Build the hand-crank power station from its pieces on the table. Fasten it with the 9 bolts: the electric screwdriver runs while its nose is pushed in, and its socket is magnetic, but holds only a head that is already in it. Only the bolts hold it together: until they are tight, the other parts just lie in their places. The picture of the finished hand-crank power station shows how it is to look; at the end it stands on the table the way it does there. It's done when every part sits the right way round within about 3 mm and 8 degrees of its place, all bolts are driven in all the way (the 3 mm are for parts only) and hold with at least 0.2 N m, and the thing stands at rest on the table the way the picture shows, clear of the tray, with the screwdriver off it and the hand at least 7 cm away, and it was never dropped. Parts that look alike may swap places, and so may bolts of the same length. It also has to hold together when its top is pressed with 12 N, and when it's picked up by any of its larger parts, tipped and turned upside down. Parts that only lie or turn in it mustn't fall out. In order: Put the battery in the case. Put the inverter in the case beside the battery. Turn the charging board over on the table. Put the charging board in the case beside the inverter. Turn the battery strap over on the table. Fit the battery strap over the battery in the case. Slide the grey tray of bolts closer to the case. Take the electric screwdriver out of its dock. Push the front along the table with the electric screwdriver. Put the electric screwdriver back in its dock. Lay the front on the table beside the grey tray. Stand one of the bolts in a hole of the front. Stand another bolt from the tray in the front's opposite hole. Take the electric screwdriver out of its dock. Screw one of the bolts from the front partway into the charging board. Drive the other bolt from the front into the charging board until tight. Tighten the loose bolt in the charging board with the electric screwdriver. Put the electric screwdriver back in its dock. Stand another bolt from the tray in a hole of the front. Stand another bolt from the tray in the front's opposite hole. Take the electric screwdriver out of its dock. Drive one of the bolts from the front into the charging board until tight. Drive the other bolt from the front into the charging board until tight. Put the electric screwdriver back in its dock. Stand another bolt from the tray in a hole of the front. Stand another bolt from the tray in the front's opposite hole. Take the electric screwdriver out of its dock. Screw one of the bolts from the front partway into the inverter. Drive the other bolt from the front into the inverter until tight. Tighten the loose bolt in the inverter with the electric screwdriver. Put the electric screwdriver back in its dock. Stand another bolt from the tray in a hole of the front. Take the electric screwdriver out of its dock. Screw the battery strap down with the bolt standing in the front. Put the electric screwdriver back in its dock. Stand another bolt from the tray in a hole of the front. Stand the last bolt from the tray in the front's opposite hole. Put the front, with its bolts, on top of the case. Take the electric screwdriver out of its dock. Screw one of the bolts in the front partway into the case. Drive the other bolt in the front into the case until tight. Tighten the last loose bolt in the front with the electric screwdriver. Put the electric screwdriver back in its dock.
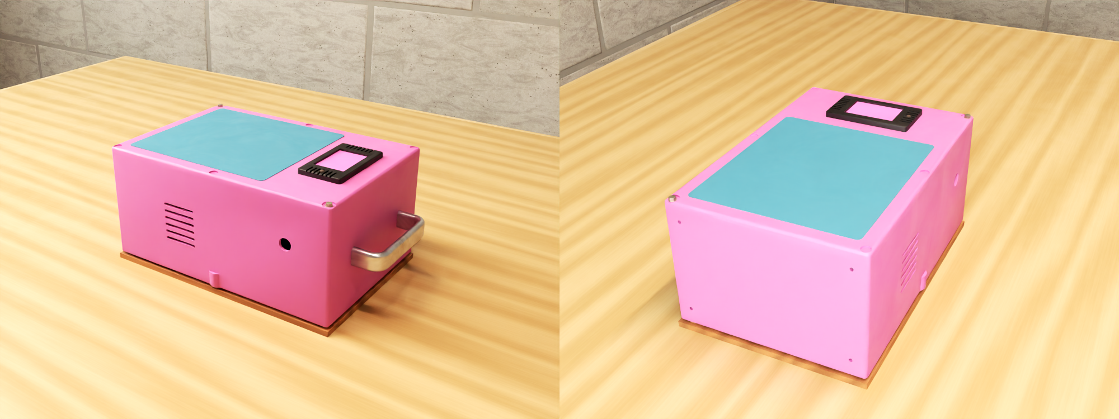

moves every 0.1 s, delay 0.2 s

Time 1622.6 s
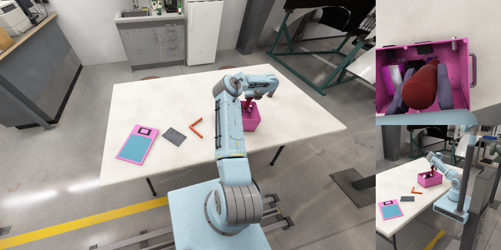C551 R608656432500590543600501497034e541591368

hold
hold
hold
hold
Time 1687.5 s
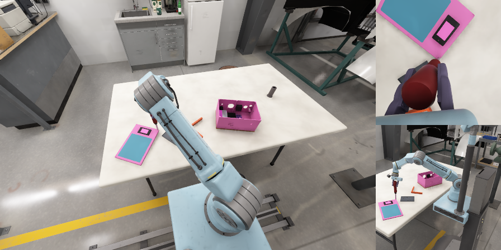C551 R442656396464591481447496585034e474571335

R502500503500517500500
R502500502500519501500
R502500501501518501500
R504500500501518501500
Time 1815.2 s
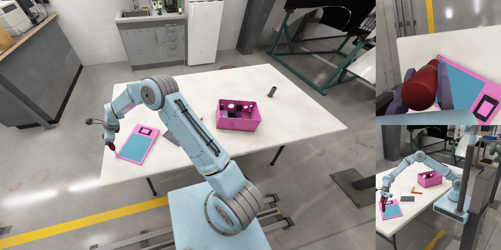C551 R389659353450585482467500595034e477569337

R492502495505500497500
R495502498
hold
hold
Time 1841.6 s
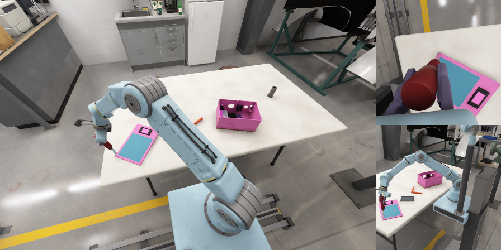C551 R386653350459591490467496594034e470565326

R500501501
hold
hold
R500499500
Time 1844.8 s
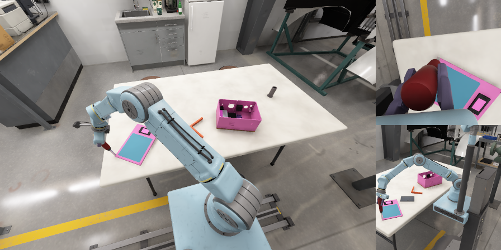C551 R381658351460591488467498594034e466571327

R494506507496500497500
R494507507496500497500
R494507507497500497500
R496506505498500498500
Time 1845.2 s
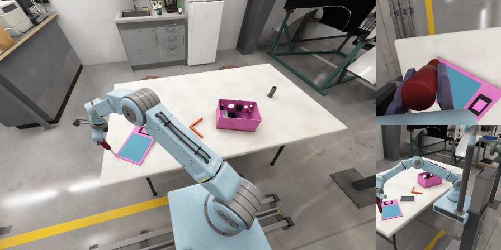C551 R379659354465592482467506594034e463578328

R498506501
hold
R500505499
R501504498
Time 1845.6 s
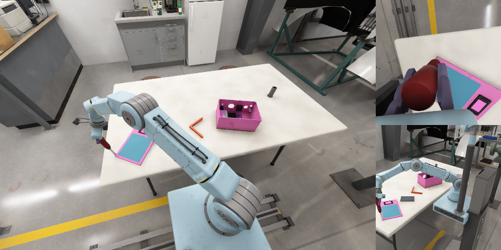C551 R378659355467593481467508594034e461582329

R502504497501500501500
R503503495503500503500
R505502492504500504500
R505502493503500504500
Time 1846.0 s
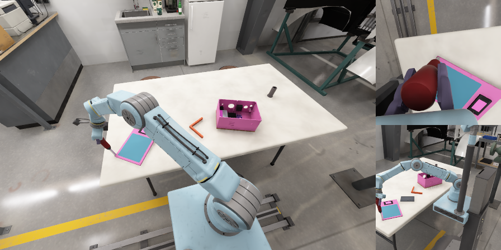C551 R379659354465592483467505594034e462579328

R502503496501500502500
hold
hold
hold
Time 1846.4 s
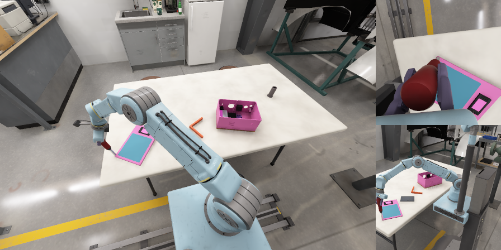C551 R380659353463592485467502594034e464575328

R501504498500500501500
R504502494503500503500
R506500490505500504500
R505499492503500503500
R502499496
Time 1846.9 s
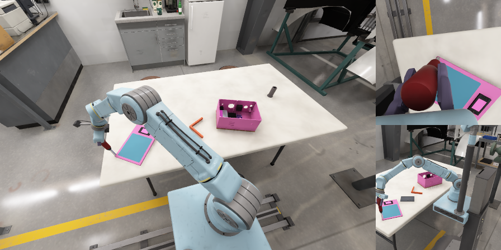C551 R381658351461591489467498594034e466570326

R500498500
R500495500
R500494500
R500494500
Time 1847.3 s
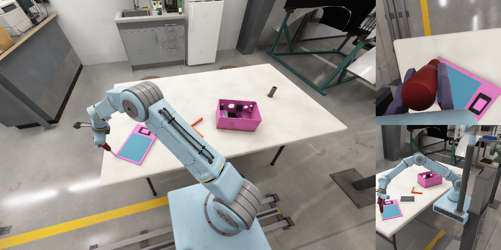C551 R382657350459591490467496594034e467569326

R500494499
R500493499
R500491500
R501490500
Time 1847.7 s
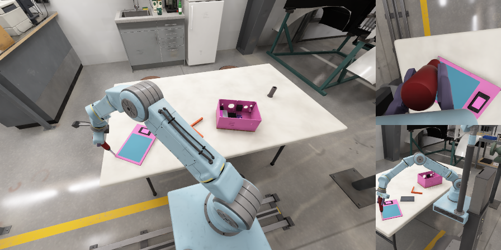C551 R382655349459591490467496594034e467567325

R504490501
R506492502
R505495502
hold
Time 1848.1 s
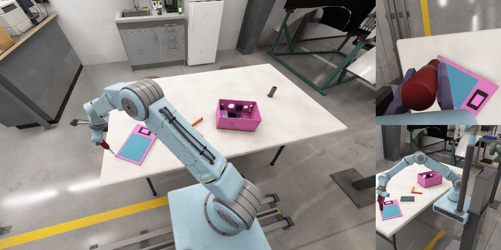C551 R383651350459591490467496594034e469565325

hold
R500499500
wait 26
R501500500
R503503501
R504506501
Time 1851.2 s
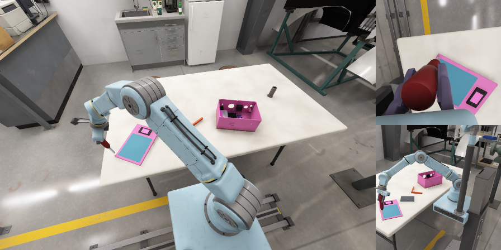C551 R384651350459591490467496594034e469564325

R503507501
R501506500
R501504499
hold
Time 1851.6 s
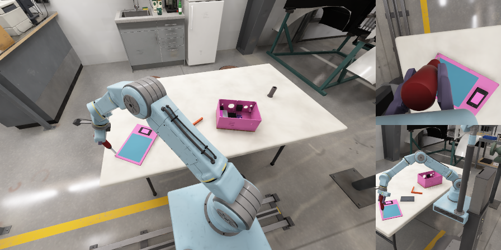C551 R385654350459591490467496594034e469565326

hold
hold
hold
hold
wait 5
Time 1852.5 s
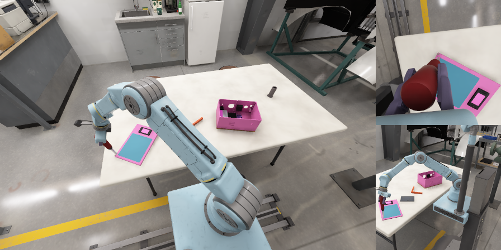C551 R385654350459591490467496594034e469566326

R500499500
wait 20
R500499500
R497501499
R494502498
R493503498
R494503499
R496504499
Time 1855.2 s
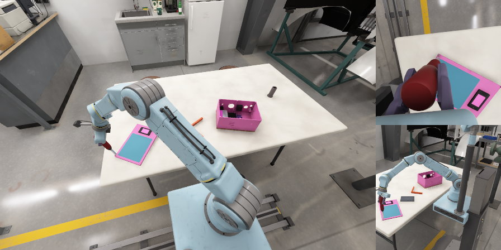C551 R383655350459591490467496594034e468567325

R498504500
R499502500
R500501500
R499501501500500499500
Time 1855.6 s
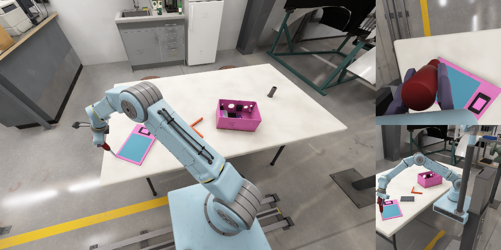C551 R382657350459591490467496594034e466569325

R497501502499500498500
R495503502498500497500
R494504503498500496500
R493505504498500496500
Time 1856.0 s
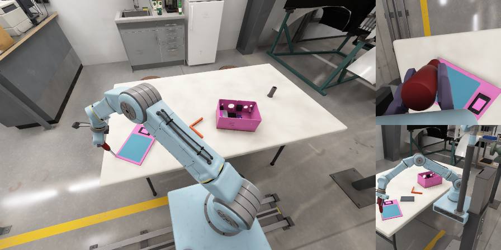C551 R380658350462592488467498594034e464571325

R492507504498500495500
R492507503499500495500
R492507503499500496500
R495506502499500498500
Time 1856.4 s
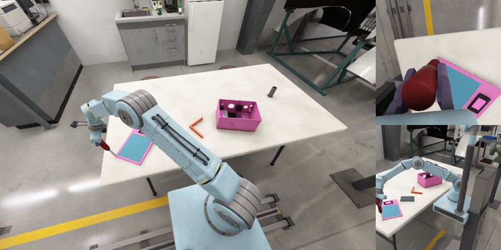C551 R378659352468594486467503594034e459579324

hold
hold
R501504499
R503500499
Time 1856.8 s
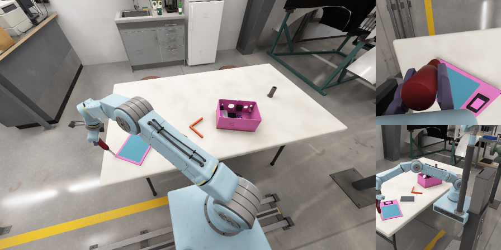C551 R376660352471594485467505594034e458582324

R505499498501500501500
R507498497502500503500
R509497497502500505500
R507497498
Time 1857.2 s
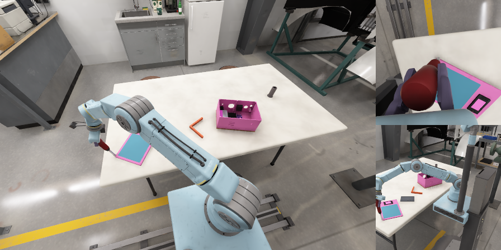C551 R378660352468594487467502594034e460578324

hold
hold
hold
hold
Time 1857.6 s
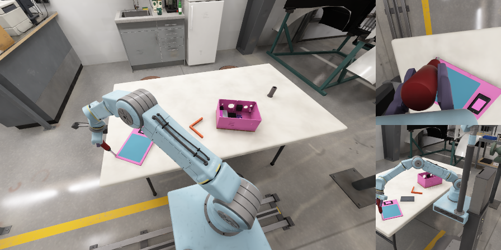C551 R379660351465593488467500594034e462575325

R503498498500500502500
R508495495501500505500e513485506
R510493494501500506500
R507494497
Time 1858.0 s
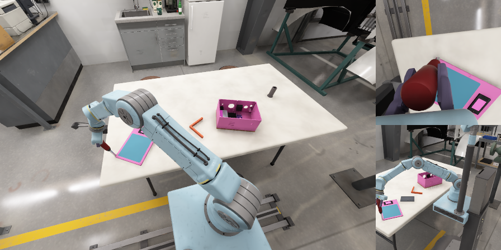C551 R380660350463592488467499594034e465572326

R502495499500500500500
R501494500
R501494500
R500494500
